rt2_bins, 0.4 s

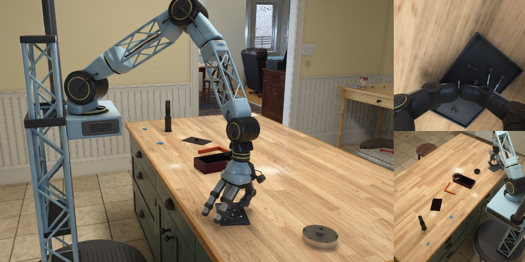R 492 -507 777, -5 -2 -100, -95 -32 5, 0, tips 0 -13 158, 30 116 164, 0 9 160, -30 114 166. Camera -14 -1526 1362, 32 91 -26, 94 -33 0

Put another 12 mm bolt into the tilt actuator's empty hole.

0 128 128 129 128 128 128 255 128 128 128 128 128 128 128 128 128 128 127 128
